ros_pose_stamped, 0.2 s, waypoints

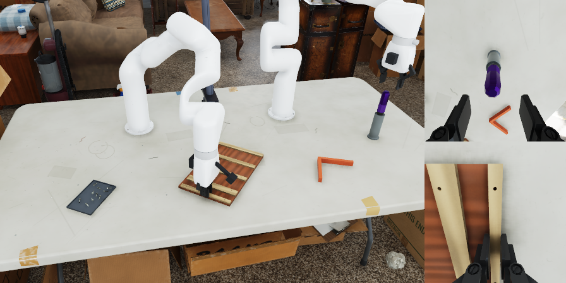R 554 -114 36, 0 0 -100, 78 -62 0, 12. L 323 654 262, 0 0 -100, 91 42 0, 62. Camera 1471 -266 861, -81 15 -56, 18 98 0
right_pose: {position: {x: 0.5544, y: -0.1143, z: 0.0357}, orientation: {x: 0.900, y: 0.436, z: 0.000, w: 0.000}}
right_gripper: {position: 0.0122}
left_pose: {position: {x: 0.3235, y: 0.6535, z: 0.2621}, orientation: {x: 0.539, y: 0.842, z: 0.000, w: 0.001}}
left_gripper: {position: 0.0624}

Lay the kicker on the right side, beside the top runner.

right_pose: {position: {x: 0.5533, y: -0.1151, z: 0.0357}, orientation: {x: 0.900, y: 0.436, z: 0.000, w: 0.000}}
right_gripper: {position: 0.0264}
left_pose: {position: {x: 0.3235, y: 0.6535, z: 0.2622}, orientation: {x: 0.539, y: 0.842, z: 0.000, w: 0.001}}
